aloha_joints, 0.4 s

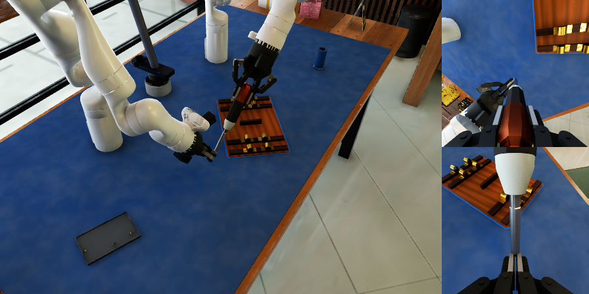R joints -42 38 -30 124 -43 31 133, 433 -264 862, 16 61 -78, 97 -25 0, 2. L joints 46 37 22 77 -52 68 47, 464 -138 1009, -15 -55 -82, 78 44 -44, 30. Camera 875 -877 1617, -40 60 -70, 83 55 0
[0.799, 0.647, 0.385, 1.348, -0.902, 1.186, 0.817, 0.35, -0.740, 0.666, -0.521, 2.169, -0.757, 0.550, 2.317, 0.02]

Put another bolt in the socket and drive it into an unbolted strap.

[0.798, 0.647, 0.382, 1.351, -0.906, 1.182, 0.825, 0.00, -0.740, 0.666, -0.523, 2.172, -0.759, 0.547, 2.317, 0.19]
